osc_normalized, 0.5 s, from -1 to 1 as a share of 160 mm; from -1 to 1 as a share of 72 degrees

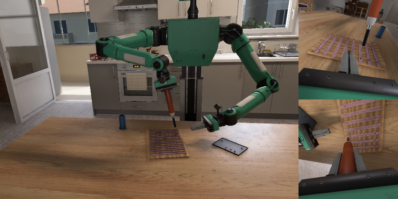R 514 -124 225, -5 20 -98, 21 -96 -20, 29. L 536 4 80, 28 -94 -21, -96 -29 0, 2. Base. Camera 1617 -32 606, -93 -17 -32, -17 99 -4

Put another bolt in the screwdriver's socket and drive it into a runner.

[0.003, -0.095, -0.075, 0.050, 0.010, 0.000, 1.00, -0.001, -0.006, 0.000, 0.000, 0.000, 0.000, 1.00, 0.000, -0.001, 0.000]
